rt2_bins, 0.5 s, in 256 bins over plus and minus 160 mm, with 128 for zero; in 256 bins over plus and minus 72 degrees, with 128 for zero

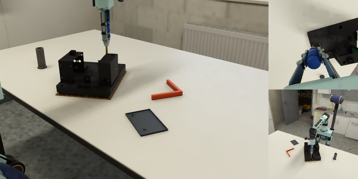R 658 40 187, 1 1 -100, -84 -55 -1, 36. Base. Camera -203 -953 514, 66 62 -42, 69 -73 0

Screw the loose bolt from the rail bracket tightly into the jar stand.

0 127 127 129 128 128 128 253 128 128 128
